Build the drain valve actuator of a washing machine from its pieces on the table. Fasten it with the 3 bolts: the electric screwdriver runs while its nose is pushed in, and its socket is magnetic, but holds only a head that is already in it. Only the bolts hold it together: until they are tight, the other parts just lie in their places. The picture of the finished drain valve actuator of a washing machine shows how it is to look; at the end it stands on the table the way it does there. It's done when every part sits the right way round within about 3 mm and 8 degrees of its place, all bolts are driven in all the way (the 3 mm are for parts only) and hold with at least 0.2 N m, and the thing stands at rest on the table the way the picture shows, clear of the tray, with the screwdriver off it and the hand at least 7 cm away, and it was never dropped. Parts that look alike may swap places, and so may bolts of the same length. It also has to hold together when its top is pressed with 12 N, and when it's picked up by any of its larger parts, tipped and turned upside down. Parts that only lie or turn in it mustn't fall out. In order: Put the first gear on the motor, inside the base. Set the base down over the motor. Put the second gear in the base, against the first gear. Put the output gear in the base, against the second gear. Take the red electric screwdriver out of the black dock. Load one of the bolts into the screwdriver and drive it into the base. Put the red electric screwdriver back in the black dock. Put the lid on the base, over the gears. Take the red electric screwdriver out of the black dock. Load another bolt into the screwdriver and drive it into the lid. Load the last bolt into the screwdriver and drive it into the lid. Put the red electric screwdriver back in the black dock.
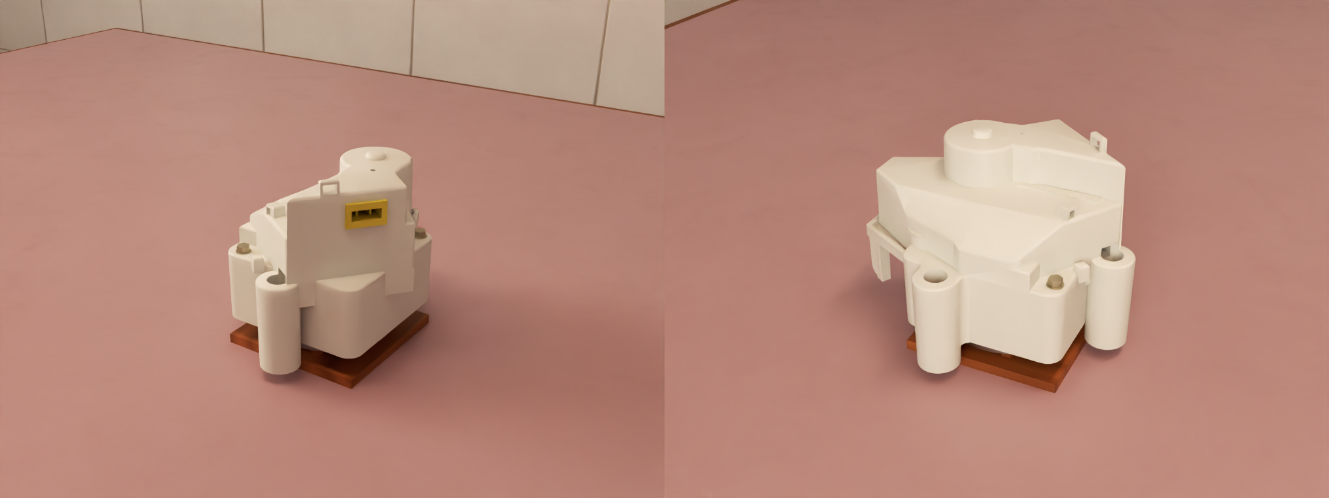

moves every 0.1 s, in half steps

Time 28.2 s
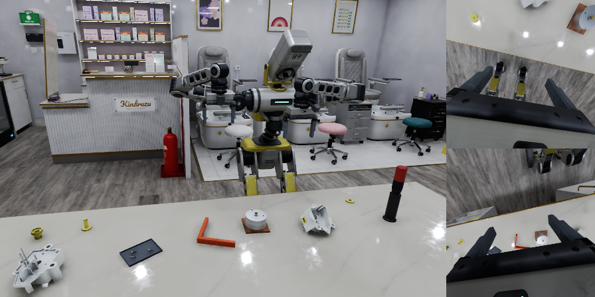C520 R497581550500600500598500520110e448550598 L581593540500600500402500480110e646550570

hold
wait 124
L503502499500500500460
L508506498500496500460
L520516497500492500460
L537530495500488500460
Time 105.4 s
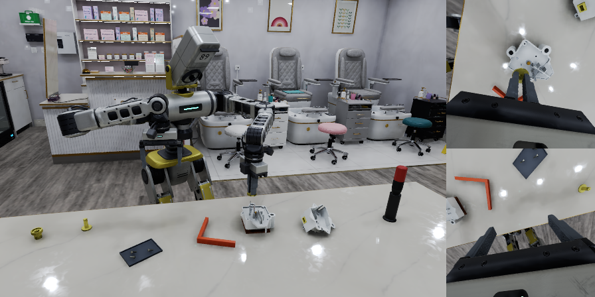C520 R448602481500600500401500487109e378564480 L528629484500600500546500411009e546569554

hold
hold
hold
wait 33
L500502500
L500514500
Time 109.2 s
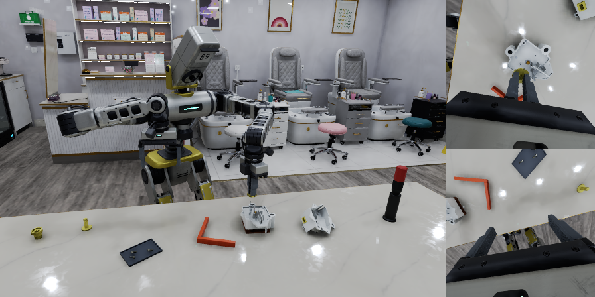C520 R448601481499600500401499487109e378564480 L529630484500600499546499411009e546570554

L500528500
L501542498500498500500
L501550498
L500546500
L500536500
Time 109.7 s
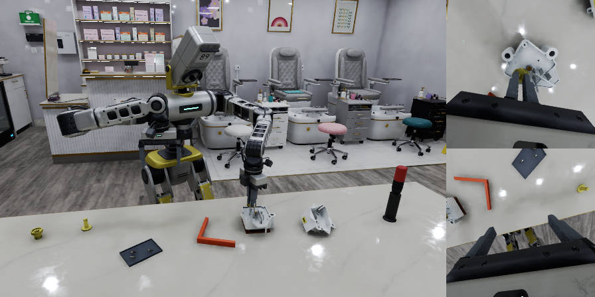C520 R448602481499600500401499487109e378564480 L529641484500600500547500412009e544575554

L500524500
L500516500
L500510500
L500506500
L500504500
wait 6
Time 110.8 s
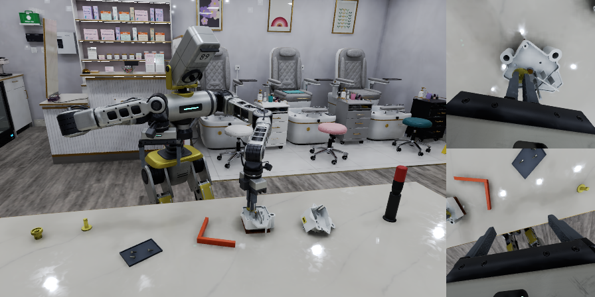C520 R448601481499600500401499487109e378564480 L529644484500600500547500412009e544577553

hold
L501500498
L501494498
L501492498
L501496498
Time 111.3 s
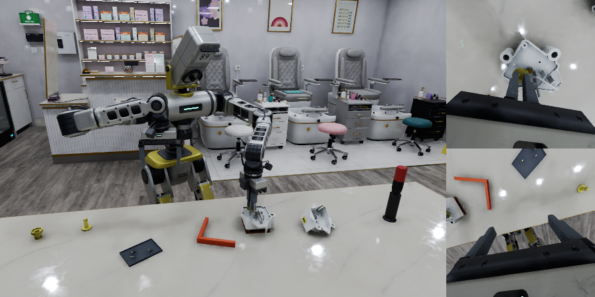C520 R448601481499600500401499487109e378564480 L529644484500600499547499412009e544577553

L500504500
L500508500502500501500
hold
L500506500
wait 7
L500502500
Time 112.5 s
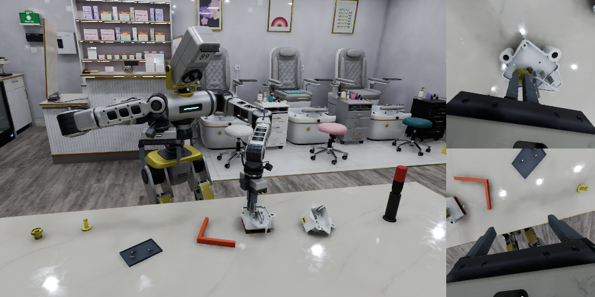C520 R448601481500600500401499487109e378564480 L529644483500600500547500412009e543577553

L502498501
L502496501
L499500502
L499504502
L500508500
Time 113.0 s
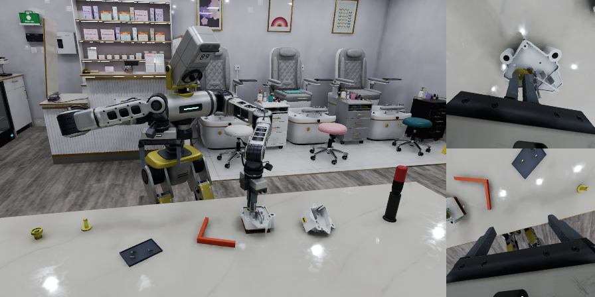C520 R448601481499600500401499487109e378564480 L529644484500600500547500412009e544577553

L500506500
hold
hold
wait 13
L500502500
L500504500500498500500
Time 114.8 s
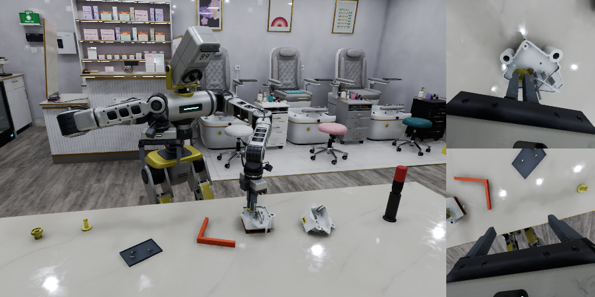C520 R448601481499600500401499487109e378564480 L529645484500600500547500412009e543578553

L500506500
L500506500500498500500
hold
L500504500500504500500
L500504500500508500500
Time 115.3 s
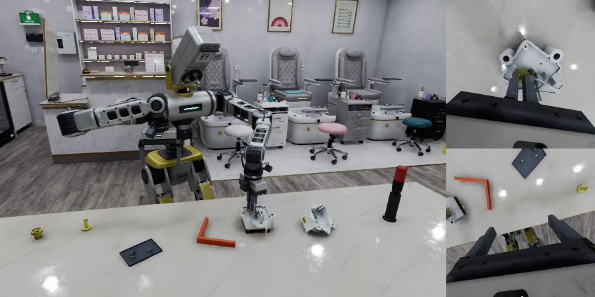C520 R448601481500600500401499487109e378564480 L529645484500600500547500412009e543578553

L500506500500504500500
L500508500500498500500
L500508500500496500500
hold
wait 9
L502502501
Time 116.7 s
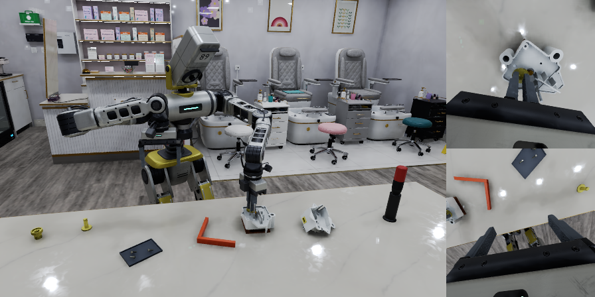C520 R448601481500600500401500487109e378564480 L529645484500600500547500412009e543578553

L503496499
L503494499
L501494498500498500500
L501496498500490500500
L503498499500480500500
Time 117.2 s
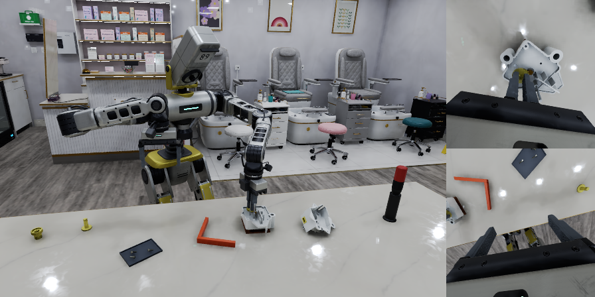C520 R448601481499600500401499487109e378564480 L529645484499600500550501413009e543578553

L503498499498466499500
L503500499498450499500
L503500499500440500500
L503500499500438500500
L503500499501436498500
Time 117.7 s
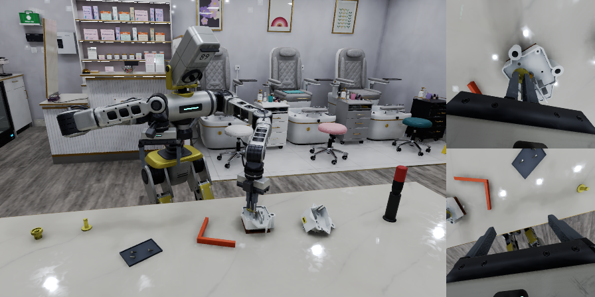C520 R448601481500600500401499487109e378564480 L529645484499600500583501444009e544578553

L503500499501436498500
L503500499498436499500
L502500501498438499500
L502500501500438500500
L503500499500436500500
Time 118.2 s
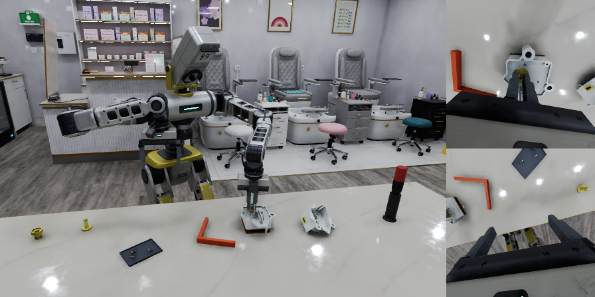C520 R448602481499600500401499487109e378564480 L529645484499600499600501501009e544578554

L503500499501438498500
L503500499501442498500
L503500499500454500500
L502500501500470500500
L502500501500486500500
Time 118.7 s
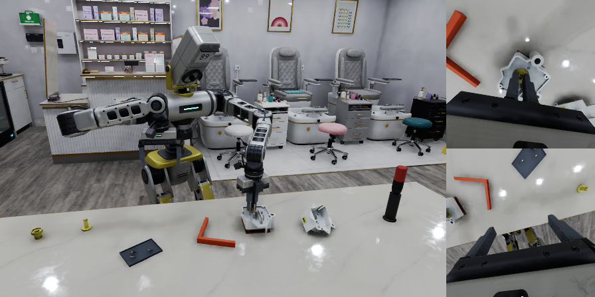C520 R448601481499600500401499487109e378564480 L529645484499600500589501546009e544578554

hold
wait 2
L502502501
L500504500
L500506500501498498500
L499506502
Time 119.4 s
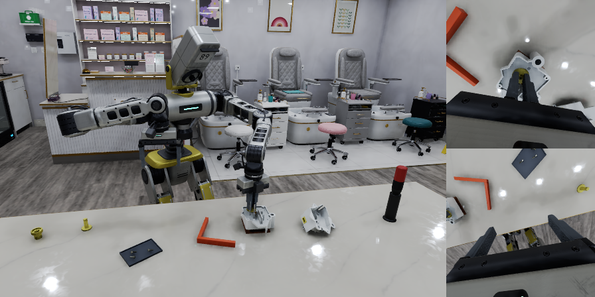C520 R448601481499600500401499487109e378564480 L529645484500600500588500548009e544578553

L500504500500498500500
L502504501
L502504501500504500500
L502504501500508500500
L500506500500504500500
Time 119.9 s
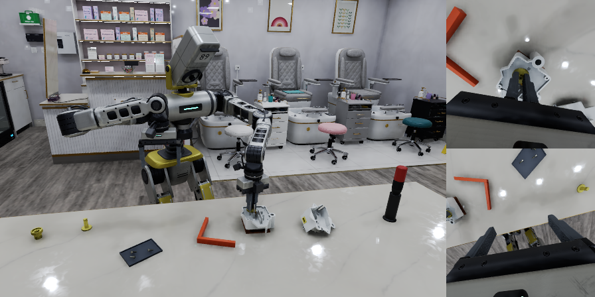C520 R448601481500600500401500487109e378564480 L529645484500600500589501546009e544578554

L500506500500498500500
L502508501500496500500
hold
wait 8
L502504501
L502492501
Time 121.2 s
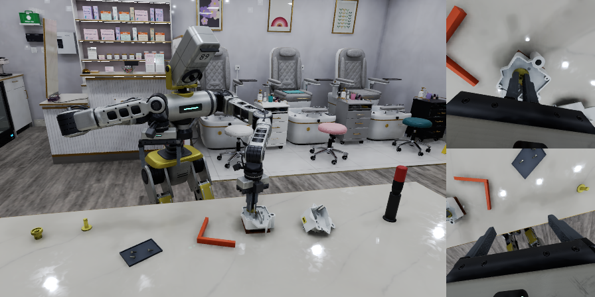C520 R448601481500600500401500487109e378564480 L529645484500600499588501547009e544578554

L503480499
L503470499
L501470498
L498482499
L498494499500498500500
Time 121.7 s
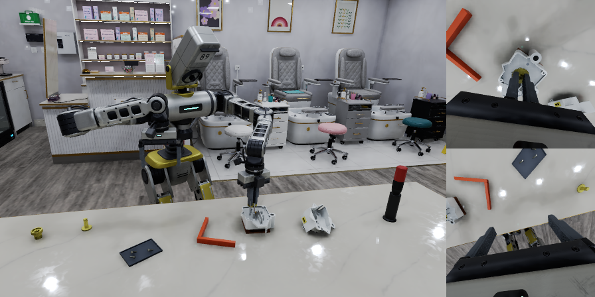C520 R448601481499600500401499487109e378564480 L529640484500600499588501548009e545575554

L500500500500488500500
L500500500500474500500
L500500500500454500500
L500502500500440500500
L499502502500434500500e499494497
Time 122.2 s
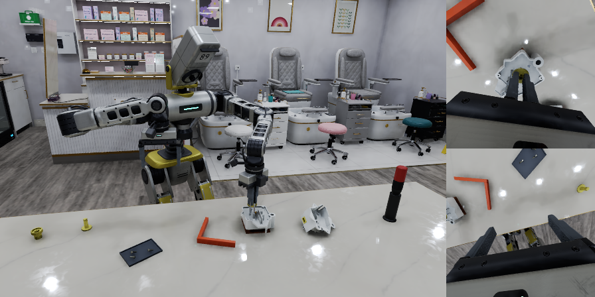C520 R448601481499600500401499487109e378564480 L529640484500600499568501573009e545575554

L499500502500432500500
L500498500500432500500
L500500500500432500500
L500500500500430500500
L500500500500430500500
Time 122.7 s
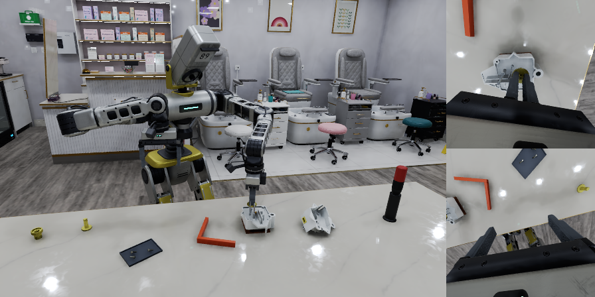C520 R448602481499600500401499487109e378563480 L529640484500600499510501600009e545575554

L500500500500432500500
L498502499500434500500
L498502499500444500500
L500502500500456500500
L501512503500476500500
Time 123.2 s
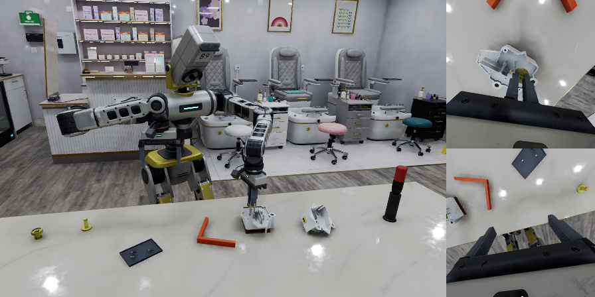C520 R448601481499600500401499487109e378563480 L529640484500600500456501590009e545575554

L501520503
L500520500
L501514498
L500510500500500500500
L500508500
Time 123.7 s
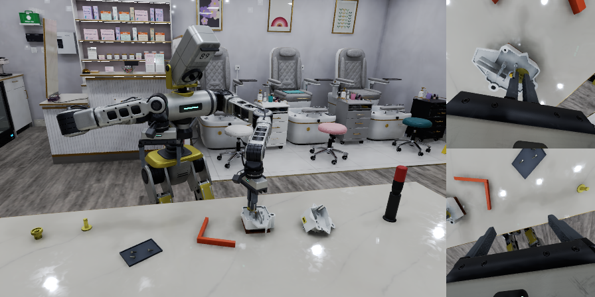C520 R448601481500600500401499487109e378563480 L529644484500600499453501588009e544577554

hold
hold
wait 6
L499504502
L500498500
L500496500
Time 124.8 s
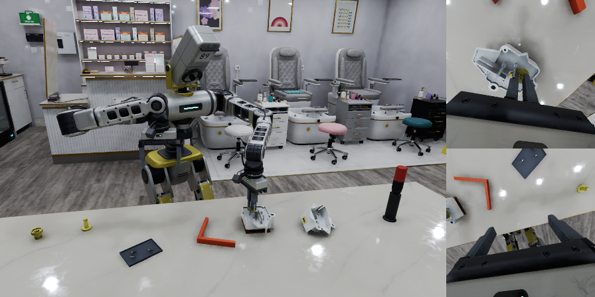C520 R448602481499600500401499487109e378563480 L529644484500600500453501588009e544577554

L500498500
L499504502
L499508502
L500506500
hold
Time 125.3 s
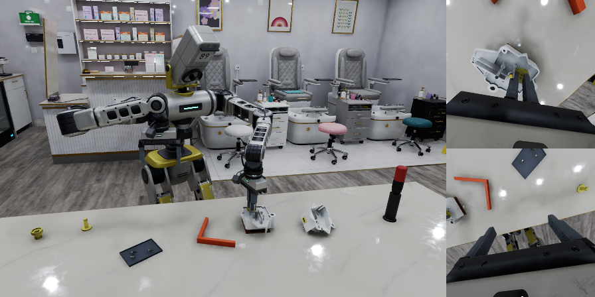C520 R448601481500600500401499487109e378563480 L529645484500600499453501588009e544577554

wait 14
L500502500
L500506500500498500500
L499508502
L499506502500498500500
hold
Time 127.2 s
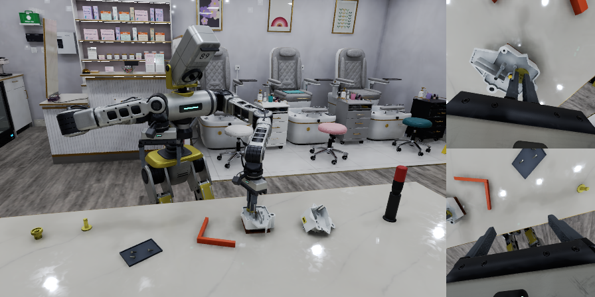C520 R448601481499600500401499487109e378563480 L529646484500600499451501587009e544578554

L500502500500504500500
L500504500502508501500
hold
L499506502500498500500
L499506502500496500500
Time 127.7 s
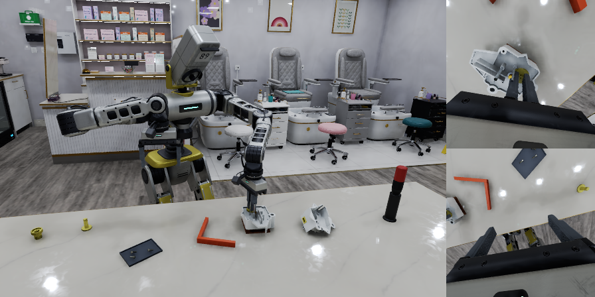C520 R448601481500600500401499487109e378563480 L529646484500600499453501588009e544578554

hold
hold
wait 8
L502500501
L502494501
hold
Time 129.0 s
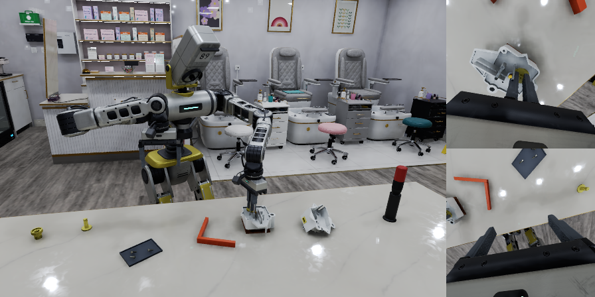C520 R448602481499600500401499487109e378563480 L529645484500600500453500588009e544578554

L502494501
hold
hold
L503500499500498500500
hold
hold
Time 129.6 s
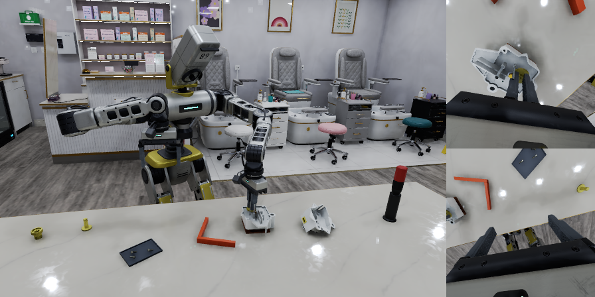C520 R448601481500600500401499487109e378563480 L529645484499600500452500588009e544577554

hold
L500500500
L500502500
L500504500501498498500
L500508500500496500500
L500506500500494500500
L500502500500492500500
